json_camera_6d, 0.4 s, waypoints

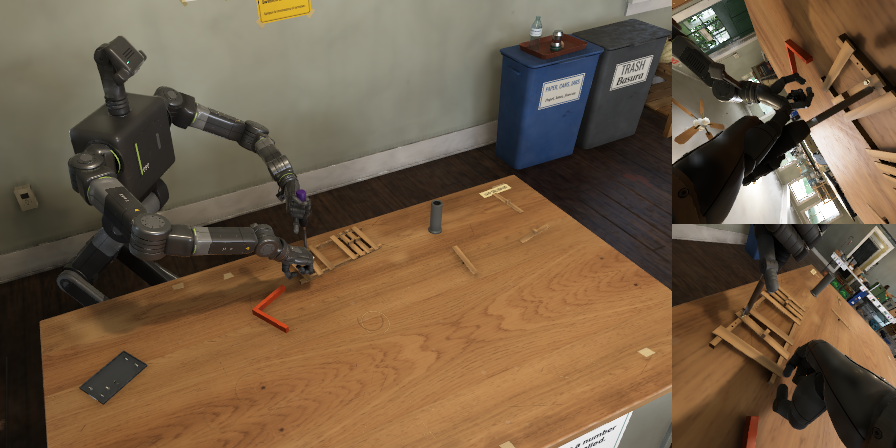R -112 158 1815, 4 80 60, 84 -36 42, 4, tips 18 34 106, 18 60 108, 7 44 74, -10 40 66, -21 39 59. L -59 -25 1843, 88 43 -19, 44 -60 67, 0, tips 64 -96 79, 21 -30 76, 5 -27 64, -11 -26 61, -29 -45 74. Base. Camera 2001, -5 -80 -59
{"right": {"position": [-0.112, 0.158, 1.815], "rotation": [-0.547, -0.481, 0.685, 0.836, -0.356, 0.418], "gripper": 0.004, "thumb": [0.018, 0.034, 0.106], "index": [0.018, 0.060, 0.108], "middle": [0.007, 0.044, 0.074], "ring": [-0.010, 0.040, 0.066], "little": [-0.021, 0.039, 0.059]}, "left": {"position": [-0.059, -0.025, 1.843], "rotation": [-0.168, 0.673, 0.720, 0.437, -0.604, 0.667], "gripper": 0.000, "thumb": [0.064, -0.096, 0.079], "index": [0.021, -0.030, 0.076], "middle": [0.005, -0.027, 0.064], "ring": [-0.011, -0.026, 0.061], "little": [-0.029, -0.045, 0.074]}, "base": [0.000, 0.000, 0.000]}

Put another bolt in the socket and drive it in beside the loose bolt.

{"right": {"position": [-0.112, 0.158, 1.815], "rotation": [-0.547, -0.481, 0.685, 0.836, -0.356, 0.418], "gripper": 0.004, "thumb": [0.018, 0.034, 0.106], "index": [0.018, 0.060, 0.108], "middle": [0.007, 0.044, 0.074], "ring": [-0.010, 0.040, 0.066], "little": [-0.021, 0.039, 0.059]}, "left": {"position": [-0.059, -0.026, 1.845], "rotation": [-0.167, 0.673, 0.720, 0.437, -0.605, 0.666], "gripper": 0.000, "thumb": [0.064, -0.096, 0.080], "index": [0.021, -0.031, 0.073], "middle": [0.005, -0.029, 0.062], "ring": [-0.011, -0.028, 0.060], "little": [-0.029, -0.045, 0.074]}, "base": [0.000, 0.000, 0.000]}
